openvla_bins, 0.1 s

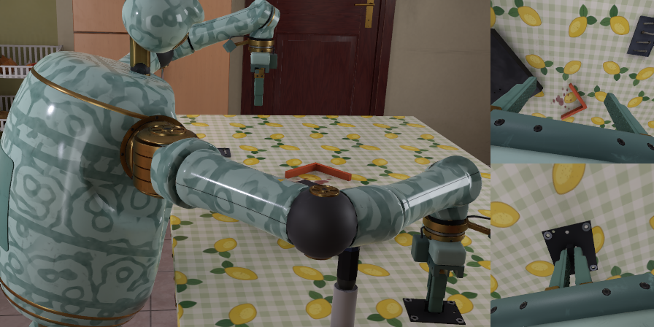R 313 228 1117, -4 95 31, -5 31 -95, 9. L 35 -180 1803, -4 95 31, 1 -31 95, 110. Base. Camera 617, 4 -95 -31

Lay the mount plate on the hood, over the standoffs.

129 110 122 128 124 127 1 128 128 128 128 128 128 255 128 128 128
